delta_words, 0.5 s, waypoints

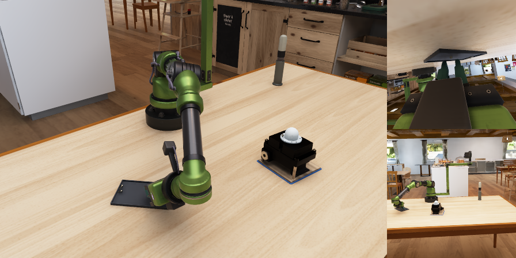R -99 522 645, -47 58 67, -82 0 -58, 19. Camera 553, 0 48 88, 100 0 0

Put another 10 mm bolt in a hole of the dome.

R left 1 down 3 near 1 tipleft 1 close 6
